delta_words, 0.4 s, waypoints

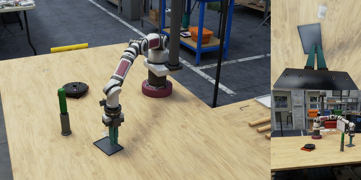R -95 818 1134, -1 100 0, 88 1 47, 6. Camera 1605, 0 45 89, 100 1 0

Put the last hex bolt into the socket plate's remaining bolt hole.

R left 25 up 35 away 47 tipaway 6 cw 1 tipleft 3 close 6
